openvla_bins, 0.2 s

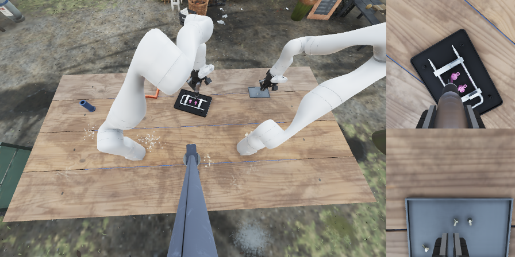R 502 -288 916, -1 36 93, -100 1 -1, 6. L 22 -255 757, 1 37 93, -75 62 -24, 34. Camera 800, 0 -36 -93

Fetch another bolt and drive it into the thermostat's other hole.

128 128 128 128 128 128 24 128 128 128 128 128 128 1
